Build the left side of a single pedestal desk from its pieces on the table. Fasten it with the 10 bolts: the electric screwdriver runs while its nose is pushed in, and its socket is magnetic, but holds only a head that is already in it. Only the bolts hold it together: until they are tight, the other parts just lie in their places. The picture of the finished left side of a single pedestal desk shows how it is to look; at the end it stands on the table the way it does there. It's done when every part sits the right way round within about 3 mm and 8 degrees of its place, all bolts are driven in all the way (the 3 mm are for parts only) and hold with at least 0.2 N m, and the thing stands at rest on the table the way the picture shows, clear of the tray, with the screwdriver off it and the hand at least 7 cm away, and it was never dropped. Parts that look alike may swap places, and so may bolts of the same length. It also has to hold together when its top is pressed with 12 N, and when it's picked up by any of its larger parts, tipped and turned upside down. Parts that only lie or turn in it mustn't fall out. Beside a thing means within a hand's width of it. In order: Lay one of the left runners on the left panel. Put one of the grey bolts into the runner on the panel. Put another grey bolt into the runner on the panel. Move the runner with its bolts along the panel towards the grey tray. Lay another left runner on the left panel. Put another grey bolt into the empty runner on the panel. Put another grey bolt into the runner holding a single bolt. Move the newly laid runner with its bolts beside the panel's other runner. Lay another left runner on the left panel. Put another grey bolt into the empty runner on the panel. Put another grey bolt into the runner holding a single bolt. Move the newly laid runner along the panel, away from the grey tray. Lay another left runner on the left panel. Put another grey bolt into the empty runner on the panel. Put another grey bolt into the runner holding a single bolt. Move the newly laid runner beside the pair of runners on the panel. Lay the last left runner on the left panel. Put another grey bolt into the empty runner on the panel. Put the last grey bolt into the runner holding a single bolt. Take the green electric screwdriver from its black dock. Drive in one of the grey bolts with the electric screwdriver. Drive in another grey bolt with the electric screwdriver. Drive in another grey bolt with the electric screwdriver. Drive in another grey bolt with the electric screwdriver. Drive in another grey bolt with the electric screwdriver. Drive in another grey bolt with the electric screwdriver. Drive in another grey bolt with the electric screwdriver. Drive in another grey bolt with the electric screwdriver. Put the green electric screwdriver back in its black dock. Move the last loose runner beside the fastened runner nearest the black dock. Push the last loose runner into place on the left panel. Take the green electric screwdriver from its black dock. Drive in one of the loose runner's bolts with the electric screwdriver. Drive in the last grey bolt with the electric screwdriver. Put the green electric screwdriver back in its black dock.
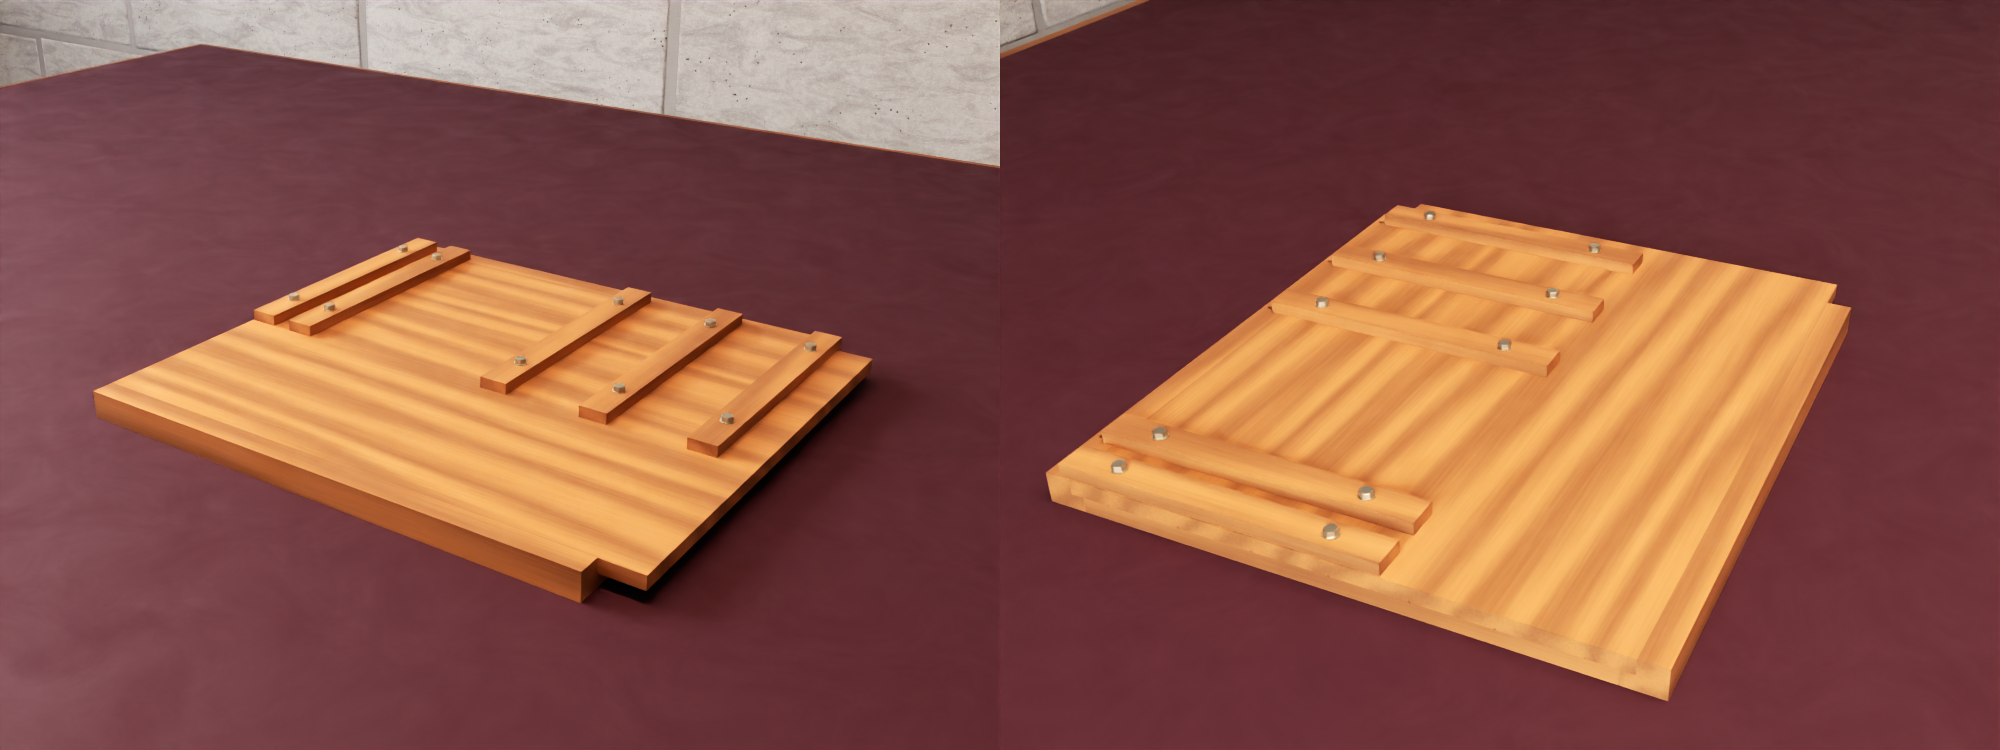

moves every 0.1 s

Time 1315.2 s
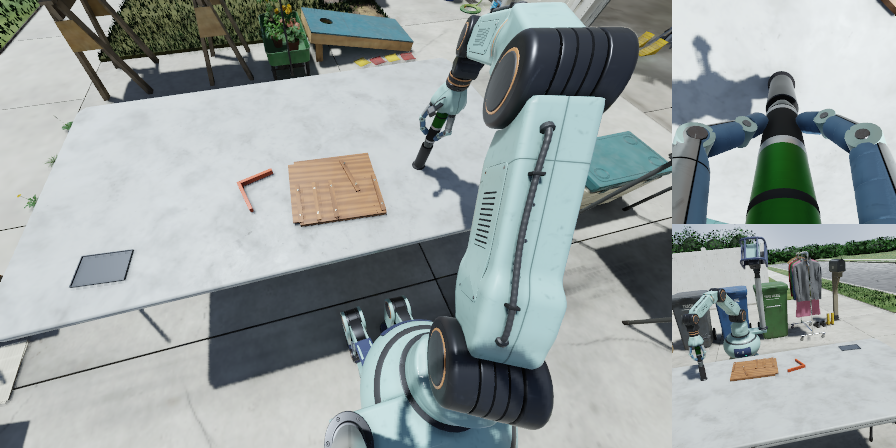C562 R575626397499600502477498597027t500476646i519509646m484513646e559541314 E486562

Rt500499500i499500500m501500500
Rt500498500i502501500m498501500
Rt500496500i503502500m497502500
Rt500490500i509506500m489505500
